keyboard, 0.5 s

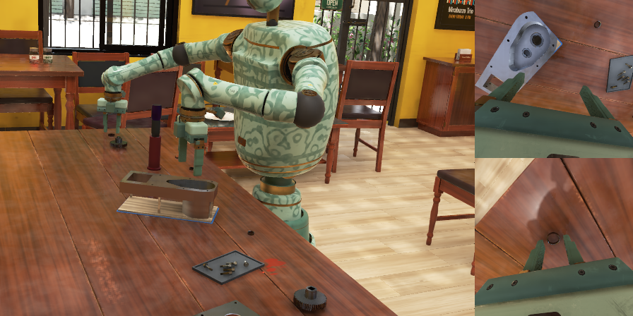R -451 637 2391, 0 100 -2, 100 0 -2, 38. L -86 491 1556, 0 100 0, 40 0 -92, 110. Base. Camera 1423, 2 29 96, 100 -8 0

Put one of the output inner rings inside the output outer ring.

R> f13 w1
